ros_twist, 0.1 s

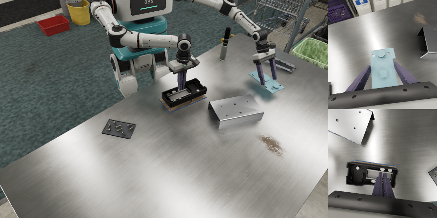R 526 8 890, 1 0 -100, 8 -100 0, 3. L 615 539 823, 57 5 -82, 9 -100 0, 86. Base. Camera 1407 -530 1745, -64 32 -70, 44 90 1

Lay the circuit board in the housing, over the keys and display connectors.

right_twist: {linear: {x: 0.000, y: 0.000, z: 0.000}, angular: {x: 0.00, y: 0.00, z: 0.00}}
right_gripper: {position: 0.007}
left_twist: {linear: {x: 0.000, y: 0.000, z: 0.000}, angular: {x: 0.00, y: 0.00, z: 0.00}}
left_gripper: {position: 0.077}
cmd_vel: {linear: {x: 0.000, y: 0.000}, angular: {z: 0.00}}
